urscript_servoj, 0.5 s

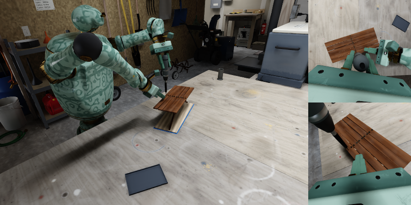R joints 131 20 -137 118 33 -27 -75, 522 -3 148, 46 55 -70, 77 -64 0, 0. L joints 114 30 -80 104 121 -101 67, 531 56 302, 31 -26 -91, -64 -77 0, 31. Torso joints 241. Base. Camera 782 -847 601, -30 82 -48, 95 31 -6
servoj([2.2843, 0.3430, -2.3856, 2.0621, 0.5789, -0.4672, -1.3159]) # right
rq_move(255) # right
servoj([1.9861, 0.5263, -1.3876, 1.8184, 2.1110, -1.7573, 1.1710]) # left
rq_move(183) # left
set_torso([0.241])
set_base([0.000, 0.000, 0.0000])

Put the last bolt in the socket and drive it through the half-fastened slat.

servoj([2.2842, 0.3431, -2.3854, 2.0627, 0.5788, -0.4682, -1.3156]) # right
servoj([1.9674, 0.5273, -1.3920, 1.8255, 2.0861, -1.7436, 1.1688]) # left
rq_move(255) # left
